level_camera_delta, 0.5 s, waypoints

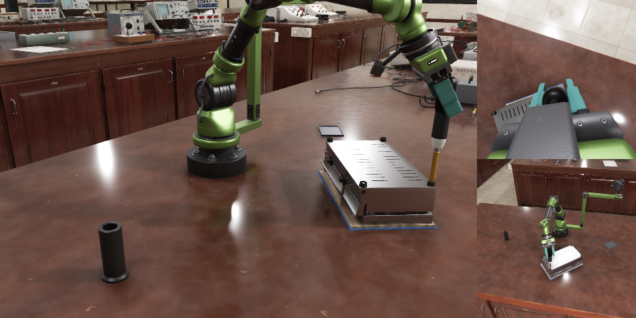R 415 214 863, 52 85 -8, -14 -1 -99, 39. Camera 479, 0 35 94, 100 0 0

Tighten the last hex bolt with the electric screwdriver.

R495480500500502500490
